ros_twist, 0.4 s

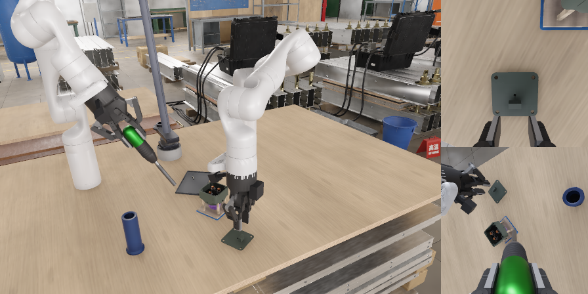R 409 -203 290, 13 47 -87, -23 -84 -49, 32. L 592 5 77, 0 -1 -100, -46 89 -1, 30. Camera 1184 -330 605, -82 39 -43, 45 89 -3

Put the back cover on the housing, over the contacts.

right_twist: {linear: {x: 0.000, y: 0.000, z: 0.000}, angular: {x: 0.00, y: 0.00, z: 0.00}}
right_gripper: {position: 0.000}
left_twist: {linear: {x: 0.001, y: -0.003, z: -0.078}, angular: {x: 0.00, y: 0.00, z: 0.00}}
left_gripper: {position: 0.030}
